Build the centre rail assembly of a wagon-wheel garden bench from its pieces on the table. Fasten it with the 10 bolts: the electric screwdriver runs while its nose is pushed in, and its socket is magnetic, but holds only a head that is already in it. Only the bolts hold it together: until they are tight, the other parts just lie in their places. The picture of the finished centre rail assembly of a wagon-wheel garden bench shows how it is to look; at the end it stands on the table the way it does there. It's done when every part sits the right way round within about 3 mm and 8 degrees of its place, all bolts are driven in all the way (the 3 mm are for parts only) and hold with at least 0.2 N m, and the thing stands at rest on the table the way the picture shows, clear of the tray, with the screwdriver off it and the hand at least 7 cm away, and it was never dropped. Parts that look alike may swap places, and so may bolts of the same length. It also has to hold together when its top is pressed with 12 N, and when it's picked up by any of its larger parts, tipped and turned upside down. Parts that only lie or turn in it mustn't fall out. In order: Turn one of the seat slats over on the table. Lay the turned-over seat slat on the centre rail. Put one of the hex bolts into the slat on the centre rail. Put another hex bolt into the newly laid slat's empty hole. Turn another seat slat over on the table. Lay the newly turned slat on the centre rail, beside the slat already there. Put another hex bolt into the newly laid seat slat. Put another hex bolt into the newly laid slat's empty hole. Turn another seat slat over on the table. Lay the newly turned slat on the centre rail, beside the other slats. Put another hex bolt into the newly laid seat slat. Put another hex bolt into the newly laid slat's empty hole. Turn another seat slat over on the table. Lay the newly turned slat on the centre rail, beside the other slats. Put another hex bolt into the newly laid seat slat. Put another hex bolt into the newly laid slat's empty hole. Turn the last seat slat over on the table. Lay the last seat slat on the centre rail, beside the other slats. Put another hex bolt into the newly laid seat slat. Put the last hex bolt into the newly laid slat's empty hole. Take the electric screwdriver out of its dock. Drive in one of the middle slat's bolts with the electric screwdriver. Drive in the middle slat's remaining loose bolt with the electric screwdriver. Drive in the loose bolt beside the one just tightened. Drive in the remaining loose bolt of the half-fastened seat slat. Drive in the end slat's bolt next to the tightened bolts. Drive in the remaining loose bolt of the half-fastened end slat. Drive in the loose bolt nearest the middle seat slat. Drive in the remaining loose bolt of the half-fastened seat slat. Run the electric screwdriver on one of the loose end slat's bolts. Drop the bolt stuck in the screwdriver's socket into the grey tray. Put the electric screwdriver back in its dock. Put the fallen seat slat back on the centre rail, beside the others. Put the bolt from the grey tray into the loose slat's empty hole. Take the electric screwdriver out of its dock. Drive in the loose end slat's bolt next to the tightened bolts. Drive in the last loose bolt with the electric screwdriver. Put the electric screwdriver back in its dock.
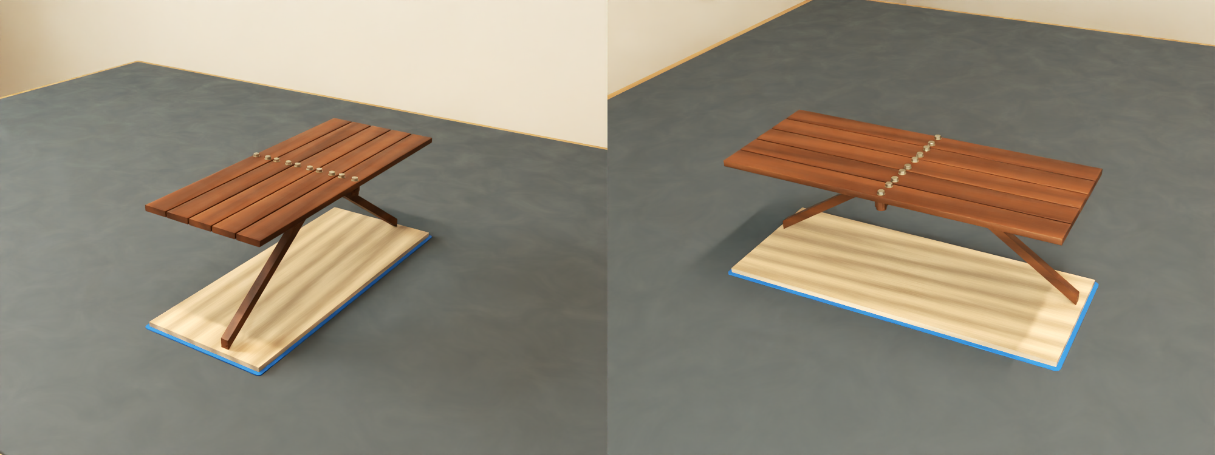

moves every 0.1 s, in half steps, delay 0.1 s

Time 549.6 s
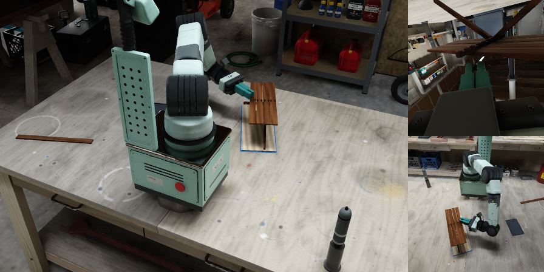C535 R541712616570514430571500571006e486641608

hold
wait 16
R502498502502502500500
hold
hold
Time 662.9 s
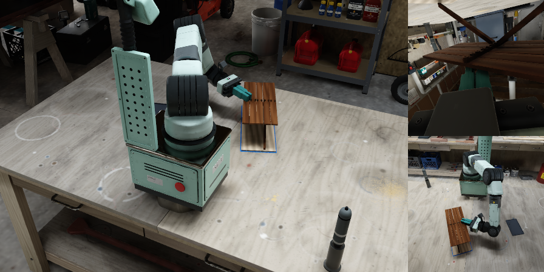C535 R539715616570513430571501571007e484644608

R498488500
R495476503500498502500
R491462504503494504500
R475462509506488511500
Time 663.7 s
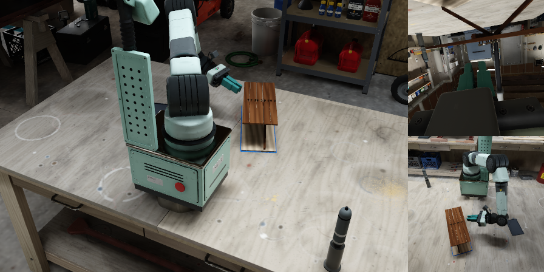C535 R527709621578533447555504584010e477626604

R402536532512456540500
R400536532510456541500
R401534528508456541500
R399532524507456544500
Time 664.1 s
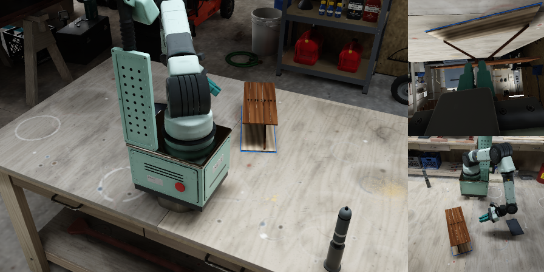C535 R505717628576562479519509598010e469612597

R396528523505456544500
R400526520502456540500
R399528514498456541500
R402532507494456542500
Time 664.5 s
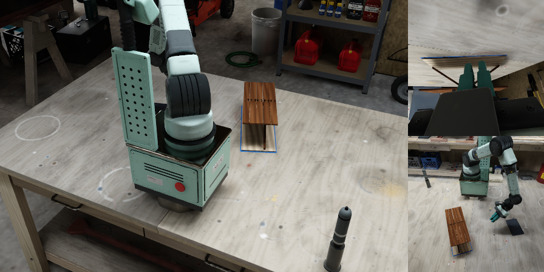C535 R483723631557582502485508598010e468605593

R401534505492454542500
R403536503492454540500
R402538499489454539500
R401540495485454538500
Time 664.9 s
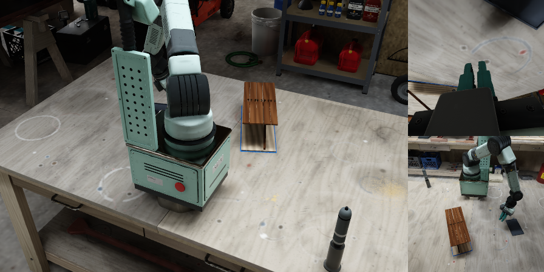C535 R462731632529595510451505587010e472605593

R403540493485456536500
R411542491484460532500
R429542492486468523500
R452540493491478516500
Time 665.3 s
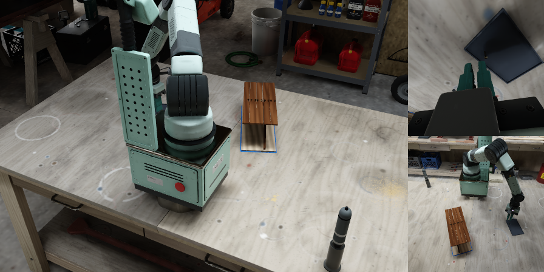C535 R445738630507600505429502571010e477611598

R479532496
R496522499498498502500
R500510502
hold
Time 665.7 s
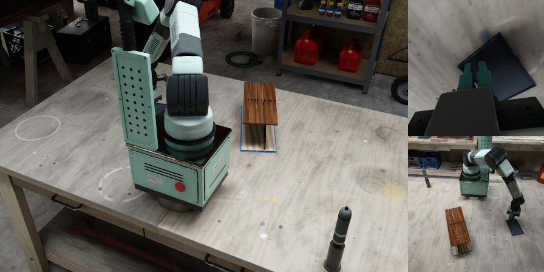C535 R441744630502600502425500566010e479618601

hold
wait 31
R503500504
R505500507500502498500
R508502509497502496500
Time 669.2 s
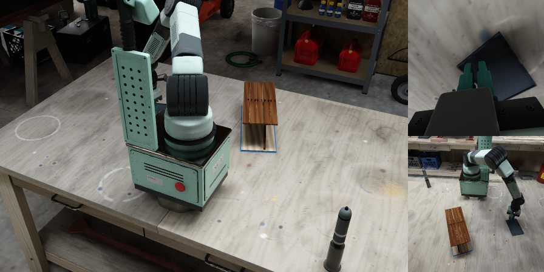C535 R441744630502600502425500566010e479619601

R508502509497502496500
R508502511499502496500
R508502509499500494500
R506502509499500494500
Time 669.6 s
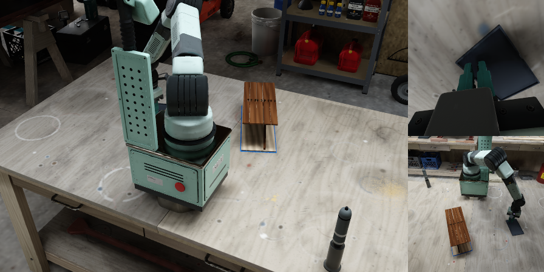C535 R443744632504600501426503567010e479620602

R506500511499502496500
R506500509499502496500
R508500509499502496500
R507500507499502496500
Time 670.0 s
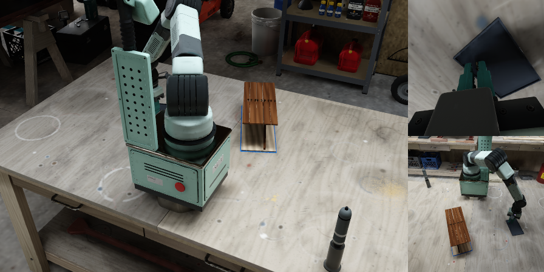C535 R444744634508600500427506568010e479622603

R510502508497502496500
R510502508497502496500
R508504509499502494500
R505504507
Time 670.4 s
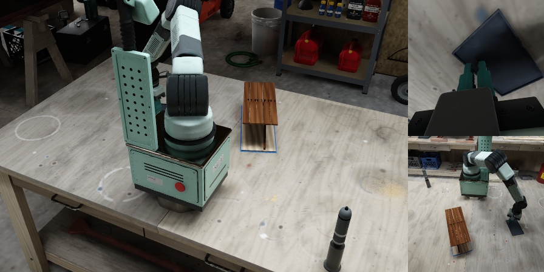C535 R446745635511599498428509568010e479623603

R505506507499502496500
R507508505
R502510502500500498500
R502510502
